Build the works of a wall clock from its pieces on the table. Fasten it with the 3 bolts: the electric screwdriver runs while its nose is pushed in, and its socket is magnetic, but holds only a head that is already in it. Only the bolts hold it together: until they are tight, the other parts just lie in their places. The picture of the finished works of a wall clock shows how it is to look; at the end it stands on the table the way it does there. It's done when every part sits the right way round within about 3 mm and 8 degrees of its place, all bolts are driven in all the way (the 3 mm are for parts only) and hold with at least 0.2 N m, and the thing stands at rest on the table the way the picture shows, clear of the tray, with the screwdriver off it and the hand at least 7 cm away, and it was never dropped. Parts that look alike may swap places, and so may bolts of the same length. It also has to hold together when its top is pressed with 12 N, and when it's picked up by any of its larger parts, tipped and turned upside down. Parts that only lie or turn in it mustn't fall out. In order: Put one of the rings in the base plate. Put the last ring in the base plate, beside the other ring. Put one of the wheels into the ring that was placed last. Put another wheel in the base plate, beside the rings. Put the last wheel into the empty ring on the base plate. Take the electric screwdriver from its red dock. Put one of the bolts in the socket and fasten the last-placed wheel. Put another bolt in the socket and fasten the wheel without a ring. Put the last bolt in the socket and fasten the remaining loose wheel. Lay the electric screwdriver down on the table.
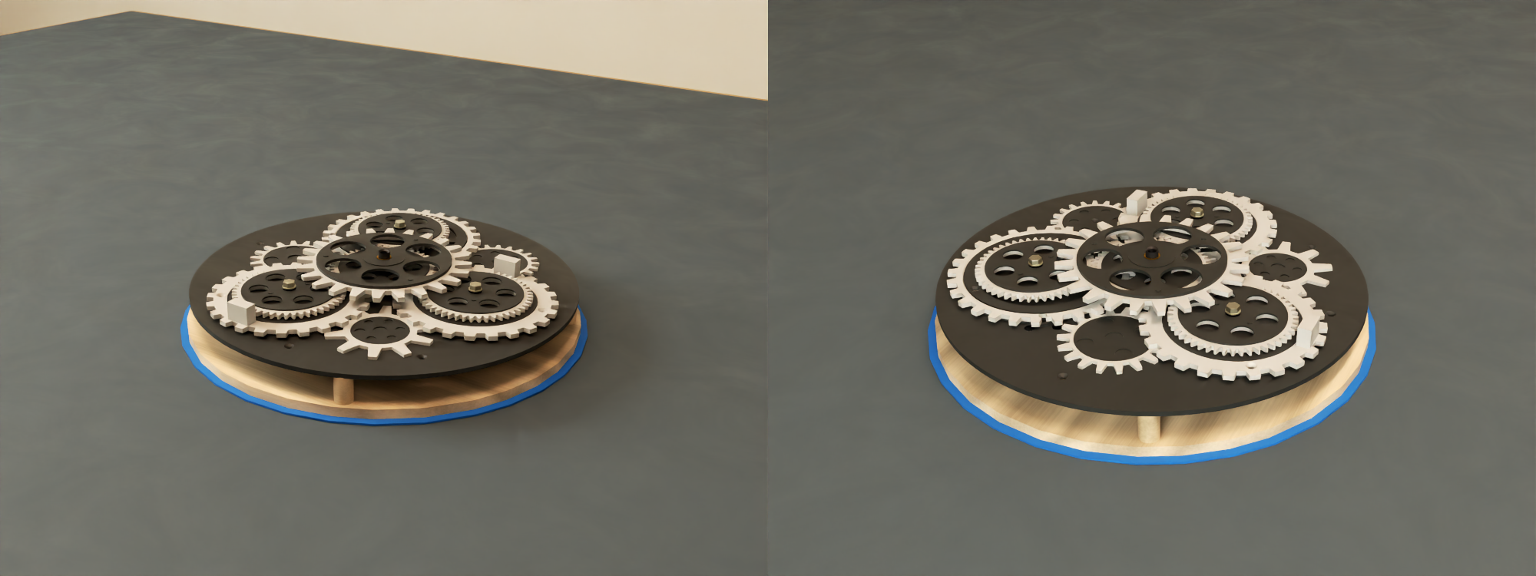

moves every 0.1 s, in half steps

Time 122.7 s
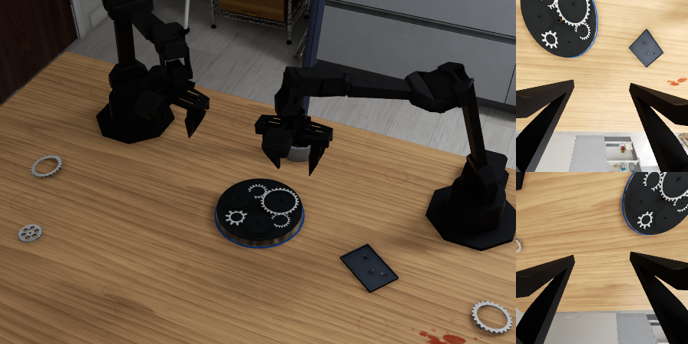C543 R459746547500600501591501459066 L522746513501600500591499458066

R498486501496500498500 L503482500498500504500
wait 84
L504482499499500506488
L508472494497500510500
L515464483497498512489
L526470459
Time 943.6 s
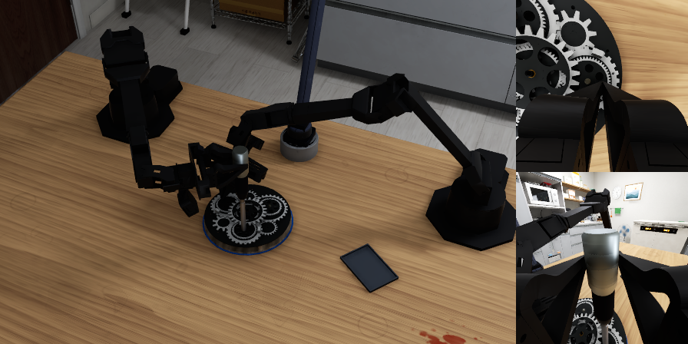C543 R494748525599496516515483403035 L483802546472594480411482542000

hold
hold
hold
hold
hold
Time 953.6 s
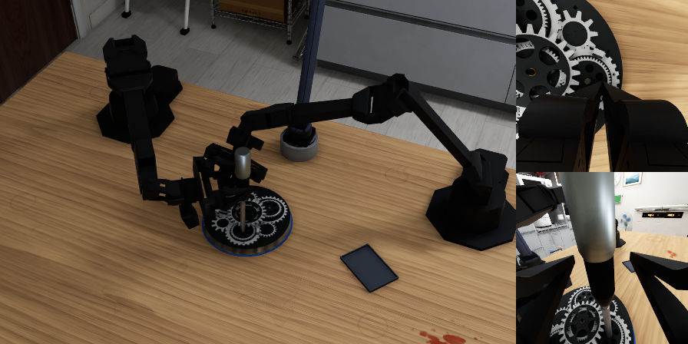C543 R496760523599504516516490402066 L483802546472594480411482542000

hold
hold
hold
hold
hold
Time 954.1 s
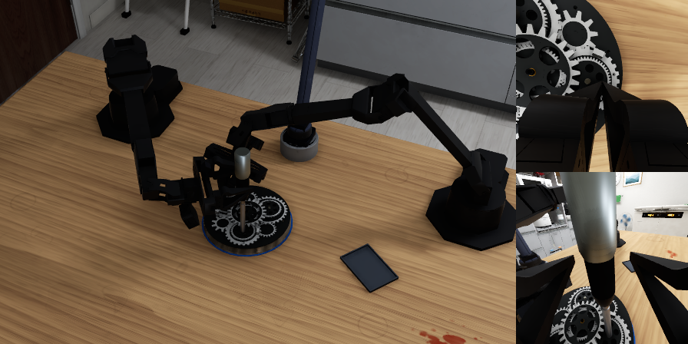C543 R496760523599504516516490402066 L483802546472594480411482542000

hold
hold
hold
hold
hold
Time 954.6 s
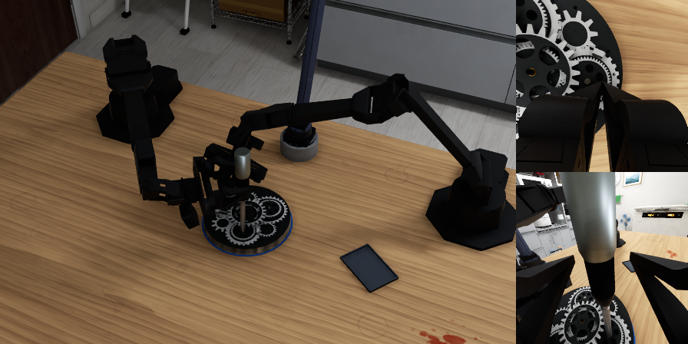C543 R496760523599504516516490402066 L483802546472594480411482542000

hold
hold
hold
hold
hold
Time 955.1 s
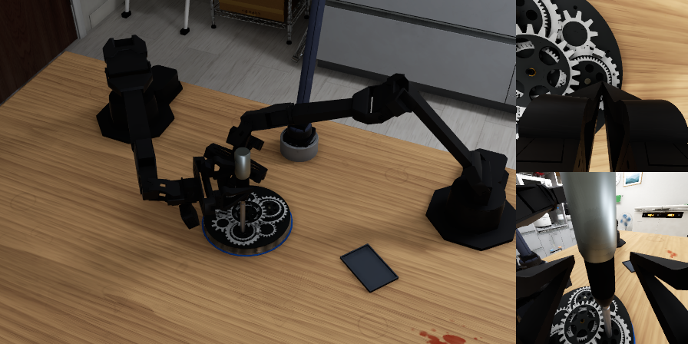C543 R496760523599504516516490402066 L483802546472594480411482542000

hold
hold
hold
hold
hold
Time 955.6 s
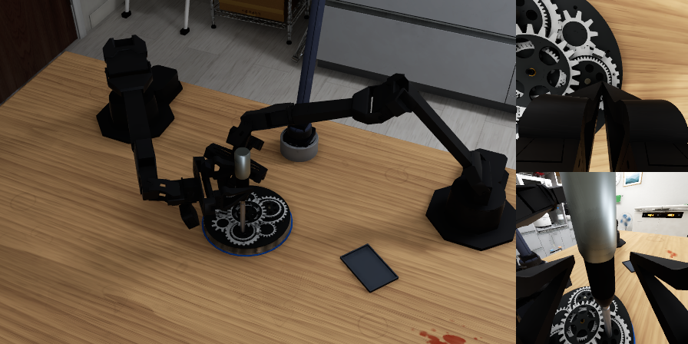C543 R496760523599504516516490402066 L483802546472594480411482542000

hold
hold
hold
hold
hold
